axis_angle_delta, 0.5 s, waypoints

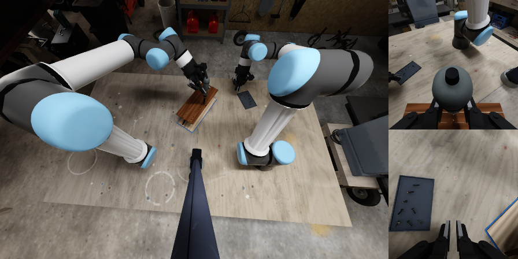R 520 -256 117, -43 1 -90, -41 89 21, 10. L 365 -18 282, -36 -64 -68, -87 50 -1, 31. Camera -103 4 839, 37 3 -93, 7 -100 0

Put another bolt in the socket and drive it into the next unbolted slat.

right position: 1.1 -7.4 -3.6; rotation: 0.15 -0.63 0.76 35.5
left position: 0.0 0.0 0.1; gripper: 1.0
